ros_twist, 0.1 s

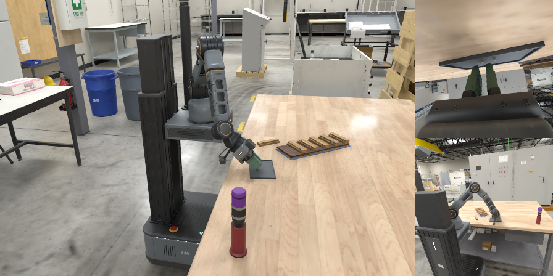R 371 -369 34, 71 6 -70, -8 100 0, 13. Base. Camera 471 -1516 616, -23 89 -38, 97 24 -3

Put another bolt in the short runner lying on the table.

twist: {linear: {x: 0.000, y: -0.002, z: -0.020}, angular: {x: 0.00, y: 0.00, z: 0.00}}
gripper: {position: 0.013}
cmd_vel: {linear: {x: 0.000, y: 0.000}, angular: {z: 0.00}}
